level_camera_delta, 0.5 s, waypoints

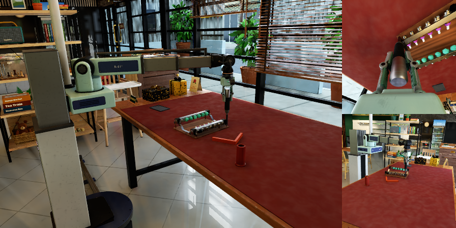R 321 410 1509, 1 100 0, -99 1 -13, 29. Base. Camera 593, -1 31 95, 100 4 0

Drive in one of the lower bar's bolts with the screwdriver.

R500507500500500501471 B500500500
